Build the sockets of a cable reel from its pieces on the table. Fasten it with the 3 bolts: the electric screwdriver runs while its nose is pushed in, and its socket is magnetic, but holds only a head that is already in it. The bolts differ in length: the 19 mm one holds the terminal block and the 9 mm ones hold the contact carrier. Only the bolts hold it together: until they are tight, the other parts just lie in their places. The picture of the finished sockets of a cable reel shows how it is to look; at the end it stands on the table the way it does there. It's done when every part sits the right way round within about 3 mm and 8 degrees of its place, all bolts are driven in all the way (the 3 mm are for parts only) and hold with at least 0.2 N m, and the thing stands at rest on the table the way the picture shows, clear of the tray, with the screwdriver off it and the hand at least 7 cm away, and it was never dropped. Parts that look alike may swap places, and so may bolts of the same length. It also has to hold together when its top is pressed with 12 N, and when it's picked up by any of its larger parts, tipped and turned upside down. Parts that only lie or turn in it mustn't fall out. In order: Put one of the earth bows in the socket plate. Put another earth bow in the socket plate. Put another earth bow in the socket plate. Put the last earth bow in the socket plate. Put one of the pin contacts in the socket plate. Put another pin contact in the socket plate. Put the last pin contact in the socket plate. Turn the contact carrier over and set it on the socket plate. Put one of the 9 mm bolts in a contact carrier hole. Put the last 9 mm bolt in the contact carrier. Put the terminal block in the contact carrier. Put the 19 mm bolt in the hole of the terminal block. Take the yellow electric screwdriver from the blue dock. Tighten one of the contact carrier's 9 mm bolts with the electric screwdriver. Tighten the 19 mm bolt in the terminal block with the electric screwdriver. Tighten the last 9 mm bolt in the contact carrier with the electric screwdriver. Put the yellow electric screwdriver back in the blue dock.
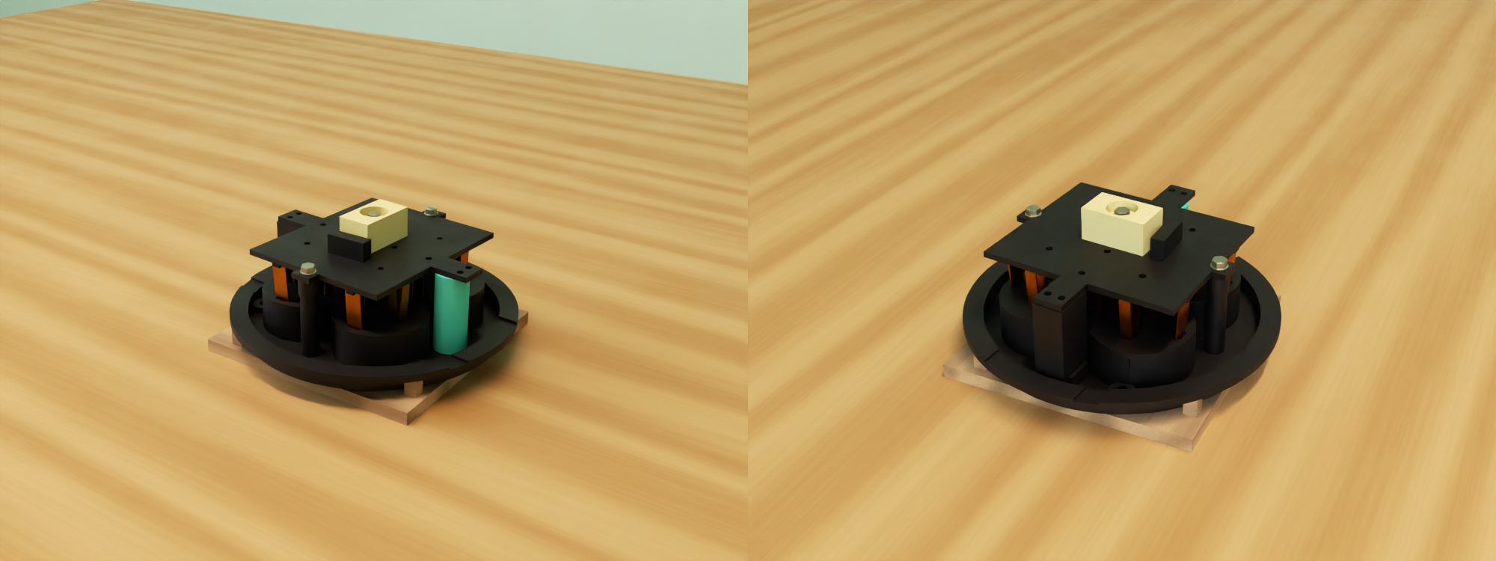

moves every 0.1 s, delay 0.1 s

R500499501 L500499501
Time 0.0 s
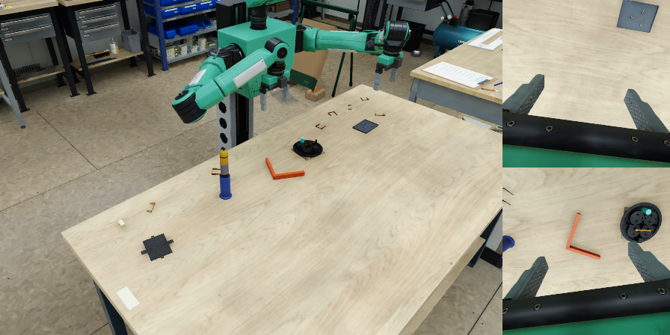C536 R522674593500600500572500569110e444659562 L634665621500600501572500569110e645649705

hold
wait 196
R501501504500501501500 L500500504500501500500
R503503507501503501491e504497499 L501501508500503500500e503498507
R507508513504507503500e507492499 L503503516500506500500e507493518
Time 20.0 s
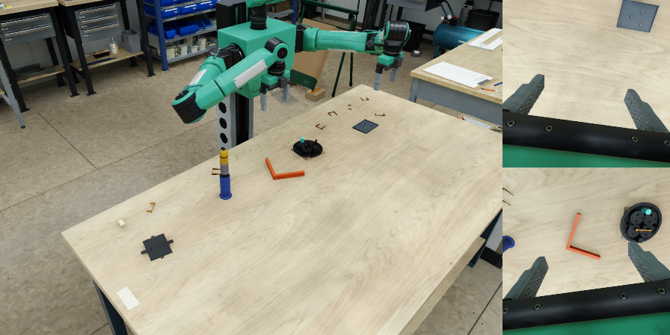C536 R522674594500600500573500569110e445659562 L634665621500600501573499569110e645649705

R512513518506511505487e511488498 L506505524499509500500e510488529
R517519526509515506500e517485498 L508508533499512500500e512485539
R522522531511519507490e523491497 L510510540500515500500e512483546
R524525535512521507500 L510509544500517500500e510480550
R525527537513521506491 L510509545500518501500e507488549
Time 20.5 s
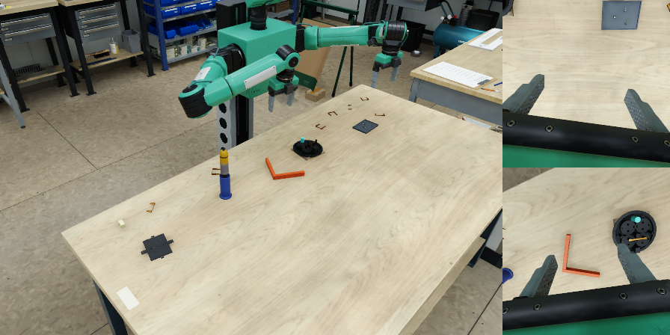C536 R529682604492599514586500550081e452653561 L637669634501600500584499554110e650642722

R526527538515521505500e525518498 L510507546500518501500
R527526537515522504490 L510505546500517500500
R527524536515522502500 L509503545501517500500
R527524535515522500490 L508503543501517500500e501507539
R528523535516522499500 L507506539500515500500
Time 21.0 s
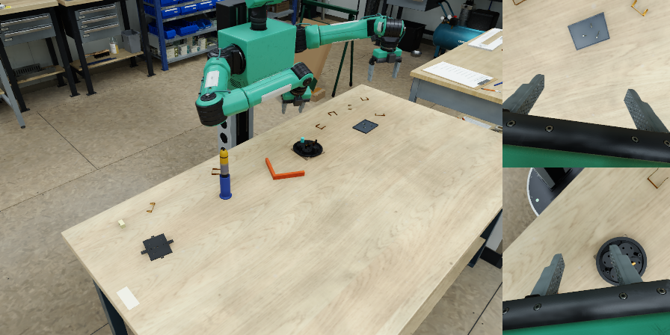C536 R543697623494591541599500513062e464662560 L643673658500600500597500524110e653642747

R531522536516522499494 L506509535500513500500
R531520537515521498500 L505512529501511500500
R530518535513520496500 L504511522501509500500
R526517531512518495500 L502509515500506500500
R523518527511516495500e504523506 L501506509500503500500
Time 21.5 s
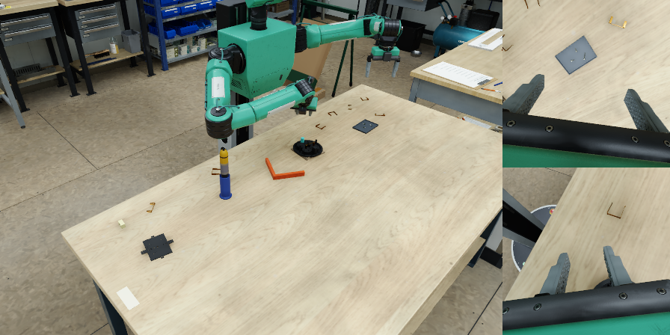C536 R559708642516576563597500475046e470676562 L646678675500600500600500501110e652647765

R521518523510515495500 L500502504
R520518520509514495503
R519519519508514495500
R518519519507513494495
R517520519507513494500
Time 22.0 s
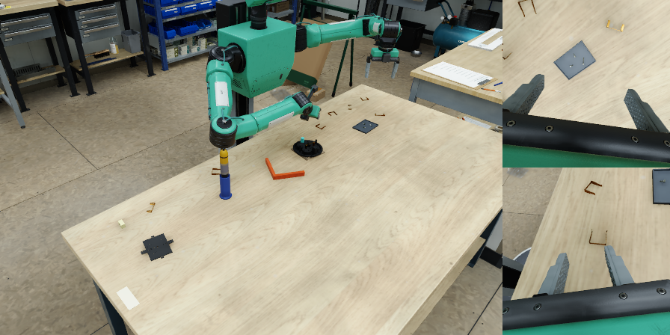C536 R571718654538563568587500450049e473688566 L647680677500600500600500498110e652647768

R516520518507513494500
R515518516506512494500
R513514514505510495500
R509510511504508496500
R506507507502505497500e500515508
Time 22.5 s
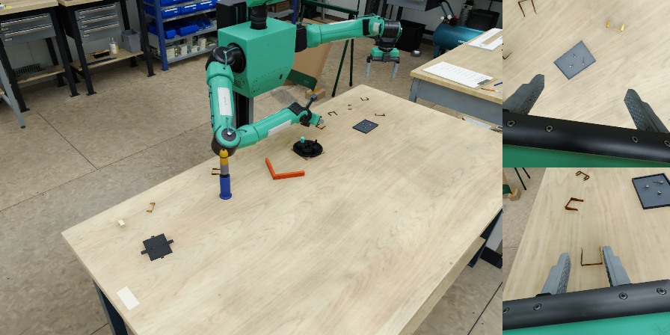C536 R580728664558550564574500433044e474702572 L647680677500600500600500498110e652647768

R502503503501503498500
hold
hold
R499499500
hold
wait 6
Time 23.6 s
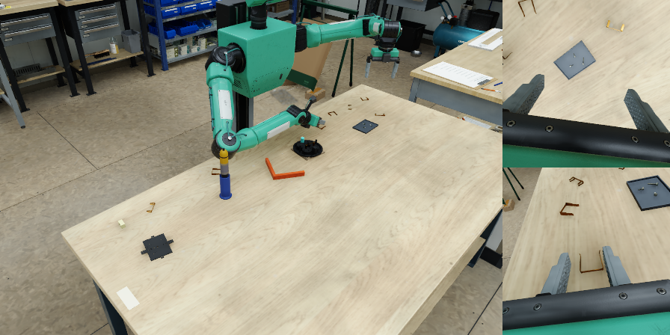C536 R582730665562547562571500429044e474707574 L647680677500600500600500498110e652647768

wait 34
R500500500
R500502500
R499503500
R498504500
R499505500
R499505499
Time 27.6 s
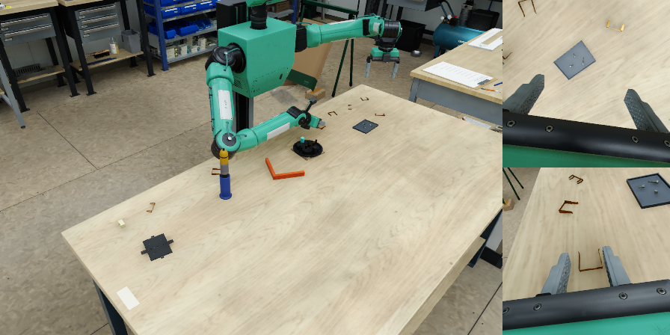C536 R582732665562547562571500430044e473708575 L647680677500600500600500498110e652647768

R499504499
R499504499
R499504500
R499504500
R499504499
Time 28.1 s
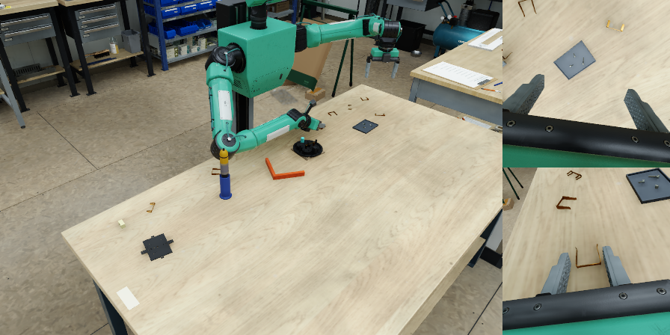C536 R582735665562547563571500430044e473708575 L647680677500600500600500498110e652647768

R499504499
R499503500
R499502500
R500501500
R500501500
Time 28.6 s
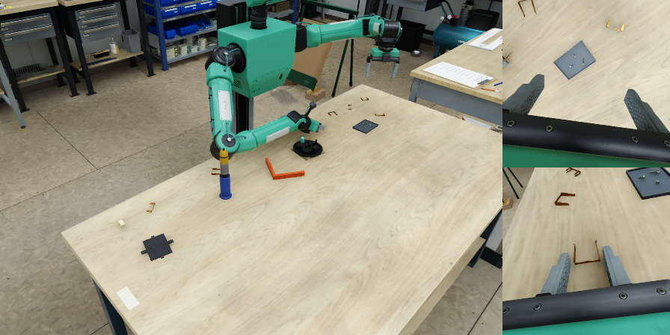C536 R582737664562547563571500430044e472709575 L647680677500600500600500498110e652647768

R499501501
R498502501
R498502501
R499502500
R499499500
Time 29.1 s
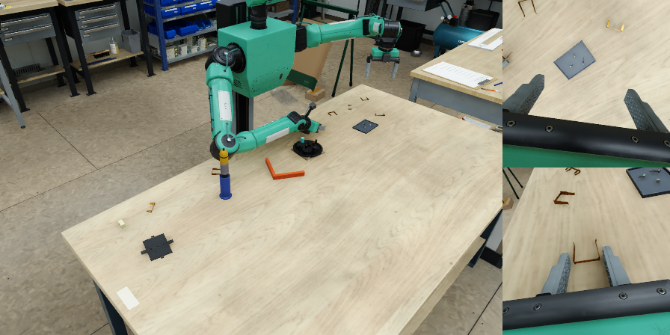C536 R582738665563547563571500429044e472709576 L647680677500600500600500498110e652647768

hold
hold
hold
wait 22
R498499501500499500496
hold
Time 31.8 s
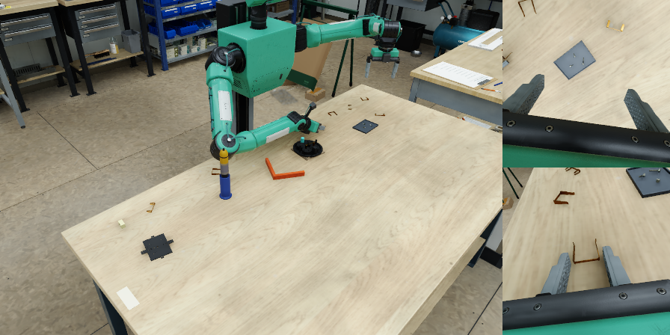C536 R582738664562547562571500429044e472709576 L647680677500600500600500498110e652647768

R499499501500500500493
hold
R499499501500500500496
hold
R499499500500500500490
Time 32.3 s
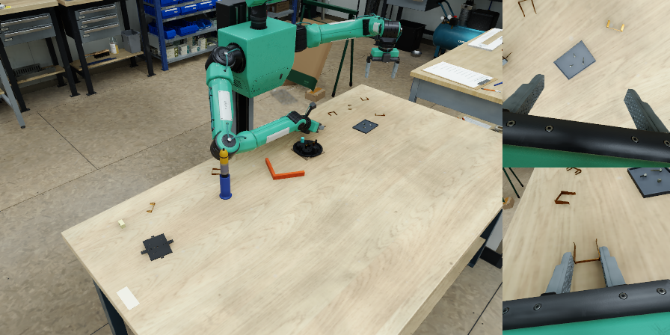C536 R582738665562547563571500430036e473709575 L647680677500600500600500498110e652647768

hold
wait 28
R499496500
R499492499
R498488498499501501500
R497485496497504503500
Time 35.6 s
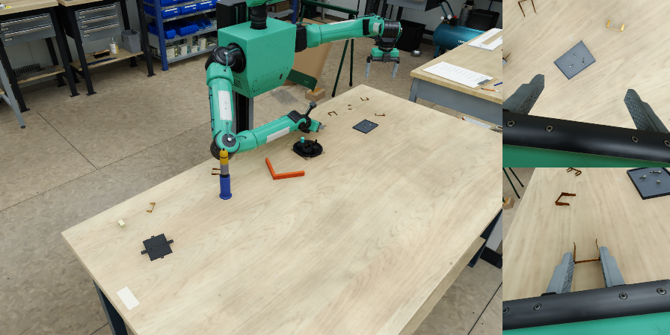C536 R582736665562547563571500430036e473709575 L647680677500600500600500498110e652647768

R496481491495508505500
R495477485494511507500
R493477479492515511500
R492477475490519514500
R492478473490521515500
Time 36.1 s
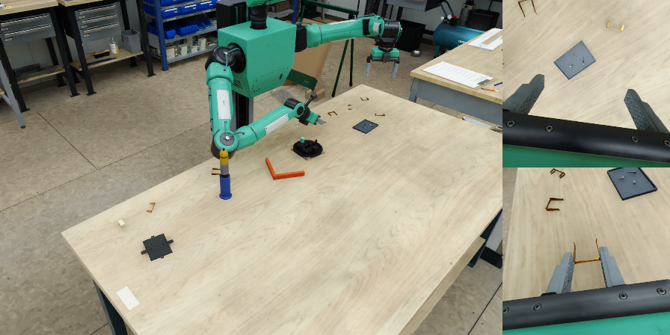C536 R580726658565560548559501419036e473706574 L647680677500600500600500498110e652647768

R491479473492521516500e523477491
R489478473493521517500
R488478473494521517500
R487481472496520518500
R485485470497520519500
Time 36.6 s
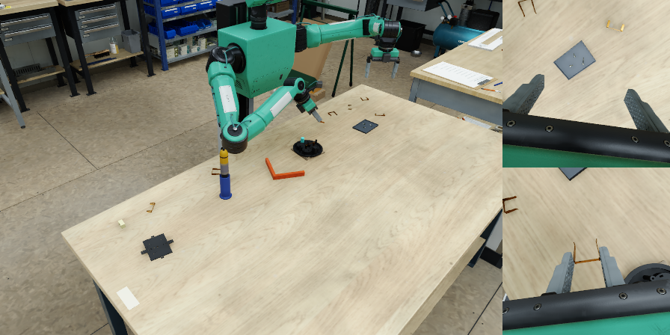C536 R575715644556582514524501403036e484695570 L647680677500600500600500498110e652647767

R484489469498520519500
R483494469500521519500
R483498469501521518500
R482500469502520518500e496483494
R482500469504520518500e491473491
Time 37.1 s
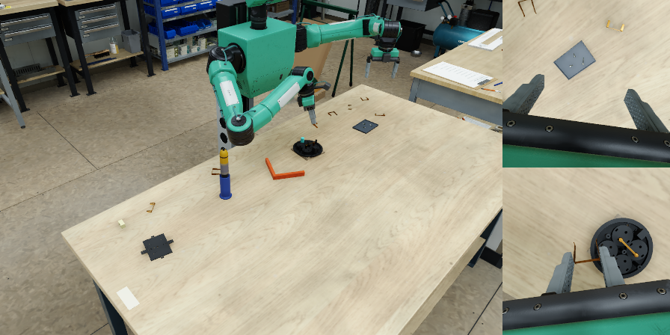C536 R567710627528596497486501401036e488685567 L647680677500600500600500498110e652647767

R482499468506521518500e487466490
R482499470507520517500e485472492
R482501472508519515500e484477493
R483502472508519514500e483484494
R483503471509519513500
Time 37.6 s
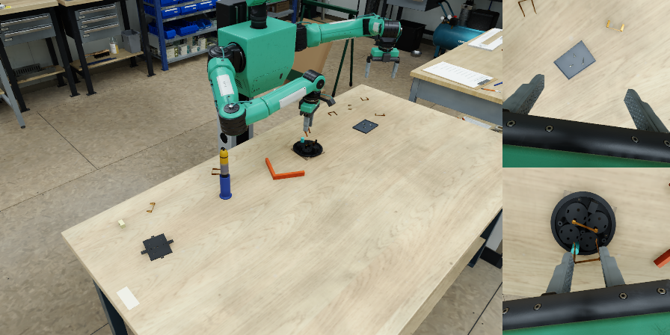C536 R558711611496600504451501413036e481671563 L647680677500600500600500498110e652647768

R484504472509518512500
R485507473510517512500
R487507474510516511500e486498499
R488507475510515509500e486491498
R490505478509514507500
